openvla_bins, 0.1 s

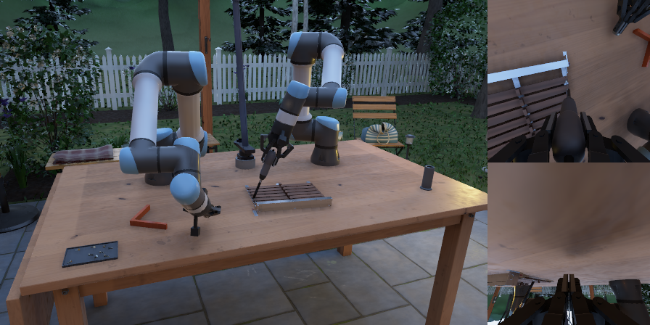R -128 171 1234, 11 37 92, -99 -6 14, 2. L 100 -15 1383, -35 89 30, -94 -33 -10, 34. Camera 612, 1 -95 -32

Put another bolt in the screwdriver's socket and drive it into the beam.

136 127 134 135 131 127 0 128 128 128 128 128 128 73
